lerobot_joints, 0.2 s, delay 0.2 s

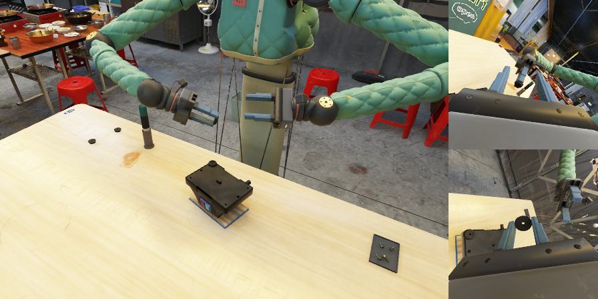R joints 58 36 -78 109 -57 50 -145, 592 104 309, -39 84 -37, 7 44 90, 33. L joints 13 74 -38 128 -3 19 -86, 592 230 390, 43 -91 0, -79 -37 50, 54. Torso joints 852. Camera 1282 541 797, -70 -40 -60, -50 86 2
{"right_j1.pos": 57.8, "right_j2.pos": 36.0, "right_j3.pos": -78.2, "right_j4.pos": 108.7, "right_j5.pos": -57.1, "right_j6.pos": 49.6, "right_j7.pos": -144.7, "right_grip.pos": 30, "left_j1.pos": 13.4, "left_j2.pos": 73.9, "left_j3.pos": -37.9, "left_j4.pos": 128.3, "left_j5.pos": -3.0, "left_j6.pos": 19.3, "left_j7.pos": -85.9, "left_grip.pos": 49, "t1.pos": 851.9}

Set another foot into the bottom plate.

{"right_j1.pos": 53.2, "right_j2.pos": 30.3, "right_j3.pos": -70.6, "right_j4.pos": 103.6, "right_j5.pos": -41.7, "right_j6.pos": 50.1, "right_j7.pos": -142.1, "right_grip.pos": 25, "left_j1.pos": 13.3, "left_j2.pos": 73.8, "left_j3.pos": -37.9, "left_j4.pos": 128.3, "left_j5.pos": -3.1, "left_j6.pos": 19.3, "left_j7.pos": -86.1, "left_grip.pos": 49, "t1.pos": 853.3}
